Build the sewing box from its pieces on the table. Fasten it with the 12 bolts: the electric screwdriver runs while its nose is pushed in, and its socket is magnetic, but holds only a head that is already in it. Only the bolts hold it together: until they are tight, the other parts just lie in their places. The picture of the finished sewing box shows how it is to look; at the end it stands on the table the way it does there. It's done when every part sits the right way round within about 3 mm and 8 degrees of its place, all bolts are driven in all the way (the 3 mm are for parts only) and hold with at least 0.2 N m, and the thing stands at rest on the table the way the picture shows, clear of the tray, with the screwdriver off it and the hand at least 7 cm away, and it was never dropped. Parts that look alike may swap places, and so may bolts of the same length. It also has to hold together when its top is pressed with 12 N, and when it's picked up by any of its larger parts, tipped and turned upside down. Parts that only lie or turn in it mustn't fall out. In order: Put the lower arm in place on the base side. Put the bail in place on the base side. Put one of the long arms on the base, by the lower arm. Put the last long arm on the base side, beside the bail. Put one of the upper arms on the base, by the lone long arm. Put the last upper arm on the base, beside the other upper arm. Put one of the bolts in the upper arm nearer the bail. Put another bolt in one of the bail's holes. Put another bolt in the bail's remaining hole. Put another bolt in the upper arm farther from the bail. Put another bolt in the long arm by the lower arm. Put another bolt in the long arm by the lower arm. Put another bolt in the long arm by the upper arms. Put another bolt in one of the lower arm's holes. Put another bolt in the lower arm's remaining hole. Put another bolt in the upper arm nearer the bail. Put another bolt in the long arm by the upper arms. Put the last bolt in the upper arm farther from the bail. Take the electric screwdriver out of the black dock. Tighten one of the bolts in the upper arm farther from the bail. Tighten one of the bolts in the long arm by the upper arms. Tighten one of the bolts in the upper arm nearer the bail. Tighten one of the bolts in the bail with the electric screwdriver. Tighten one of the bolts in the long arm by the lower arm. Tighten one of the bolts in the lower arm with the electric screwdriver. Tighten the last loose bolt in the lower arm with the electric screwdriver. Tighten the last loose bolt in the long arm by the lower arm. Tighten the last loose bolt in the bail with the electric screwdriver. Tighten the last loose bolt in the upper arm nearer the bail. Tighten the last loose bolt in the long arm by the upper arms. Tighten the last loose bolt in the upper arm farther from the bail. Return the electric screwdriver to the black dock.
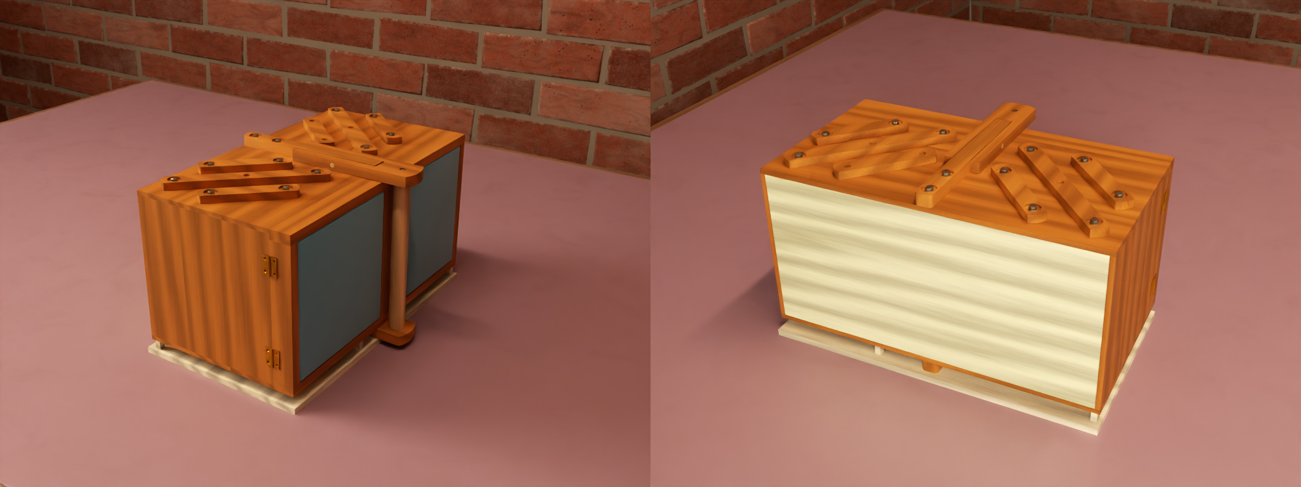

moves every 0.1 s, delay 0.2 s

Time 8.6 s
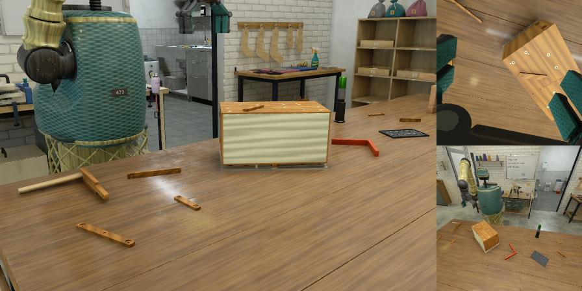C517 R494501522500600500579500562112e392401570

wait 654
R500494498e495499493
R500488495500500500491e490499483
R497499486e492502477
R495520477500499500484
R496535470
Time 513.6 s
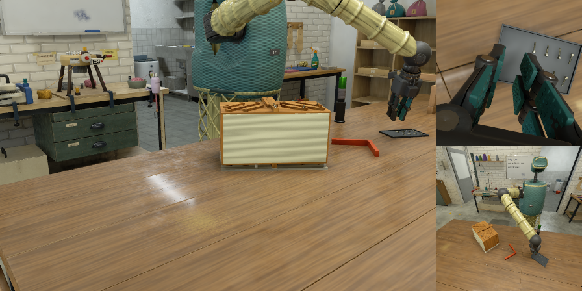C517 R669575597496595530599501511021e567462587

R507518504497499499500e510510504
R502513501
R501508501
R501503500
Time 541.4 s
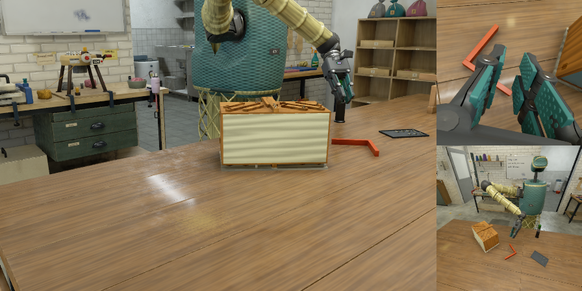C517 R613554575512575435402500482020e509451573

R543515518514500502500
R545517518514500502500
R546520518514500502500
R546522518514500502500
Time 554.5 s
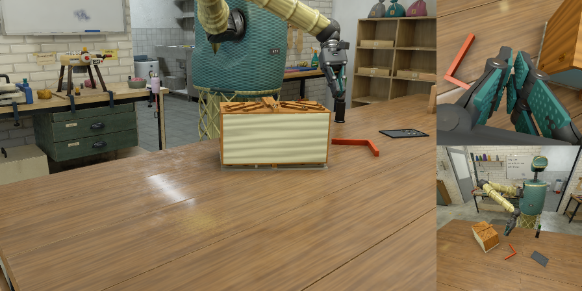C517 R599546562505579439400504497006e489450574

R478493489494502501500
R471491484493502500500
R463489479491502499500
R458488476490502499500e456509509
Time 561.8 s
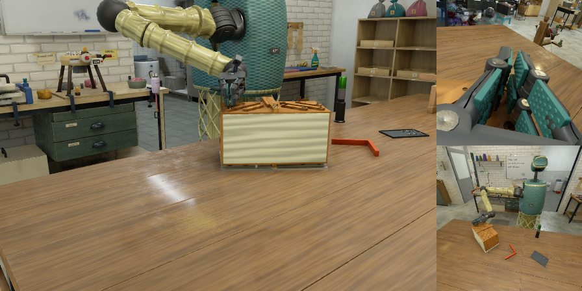C517 R511543516490517402401508511006e411485605

hold
hold
hold
R501500501
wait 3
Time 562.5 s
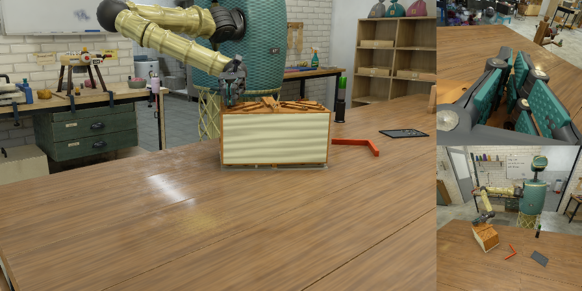C517 R511543516490517402401508512006e411485605

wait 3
R499500500
R499501500
hold
R501501500
hold
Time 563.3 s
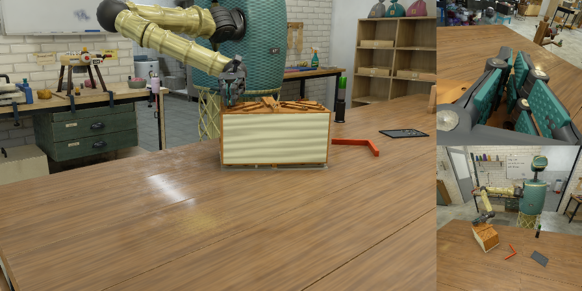C517 R510543516490517402401508512006e411485605

R501499501
R501499502
hold
R500499501
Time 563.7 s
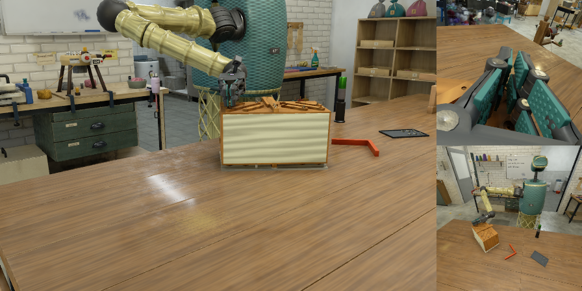C517 R510543516490517402401508512006e411485605

hold
hold
hold
hold
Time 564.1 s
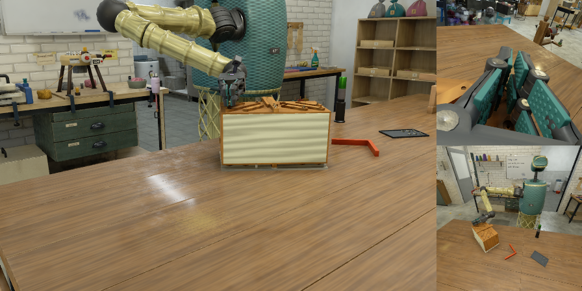C517 R510543516490517402401508512006e411485605

hold
hold
hold
hold
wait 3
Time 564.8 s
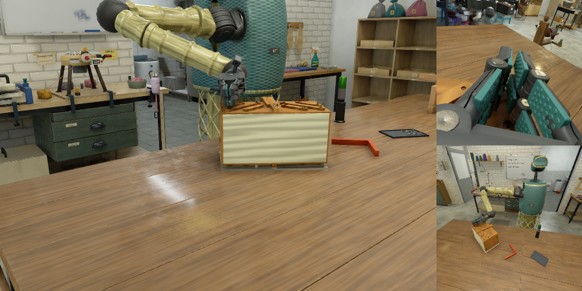C517 R510543516490517402401508512006e411485605

hold
R501500501
R502501501
R501502501
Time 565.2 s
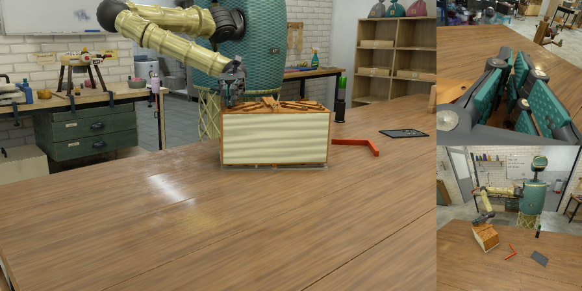C517 R510543516490517402401508512006e411485605

R501502501
R500502500
R500502500
hold
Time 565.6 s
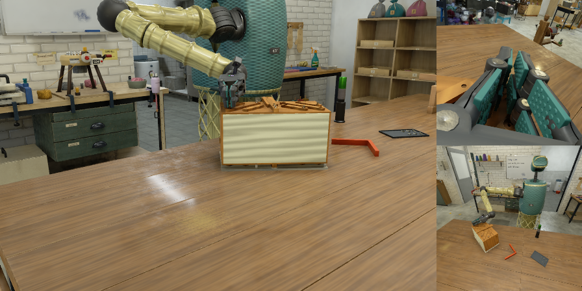C517 R510544516490517402401508512006e411485605

hold
hold
hold
hold
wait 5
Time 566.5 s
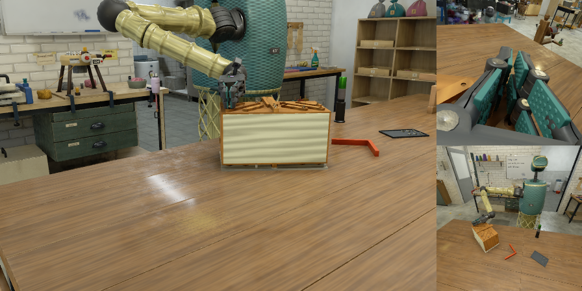C517 R510545516490517402401508512006e412485604

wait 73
R500500500500500500507
R500500501
hold
hold
R501498501
R503488502
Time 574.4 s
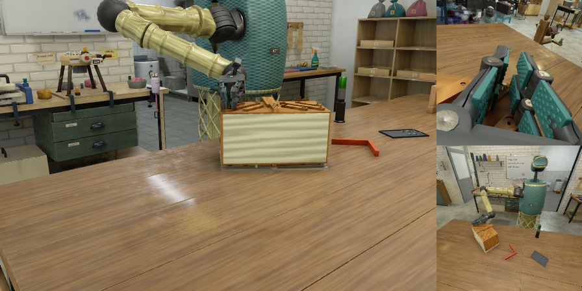C517 R510545516490517402401508512013e411485605

R508478504502500500500
R521480510505499500504
R535489516508498500503
R545495519510497500500
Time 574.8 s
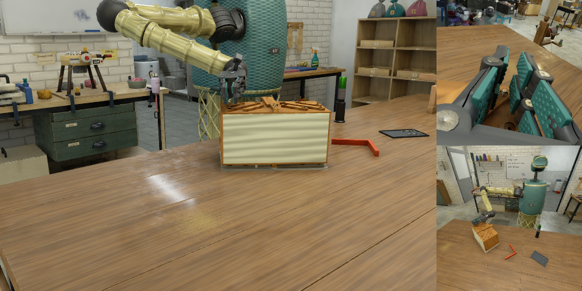C517 R512540517490518402401507512013e411485605

R549497521510497499500
R549497522511497499500
R549498520511497500503
R550499519511497500500
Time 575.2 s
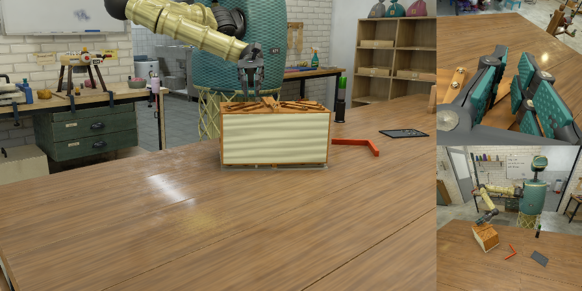C517 R529537525494531405401507509016e423473596

R551501519512497500500
R550501520512497500500
R548502520511497500500
R548503521511497500500
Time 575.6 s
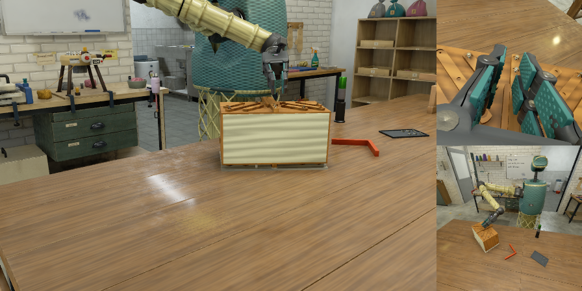C517 R550537533498546411400506506019e442461586

R547504520512497500504
R548507521512497500500
R548508521511497500500
R546509521511497501497
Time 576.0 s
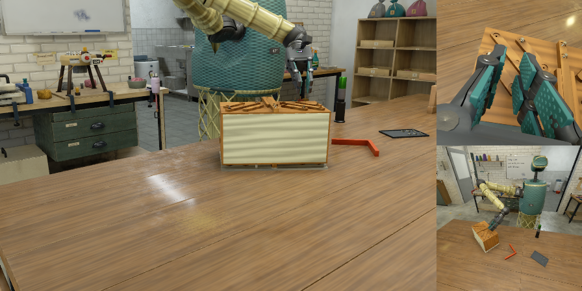C517 R570539542501560420400505503019e461453580

R542508519510497501500
R534507516508498500500
R526506512507499500500
R521505509506499500500
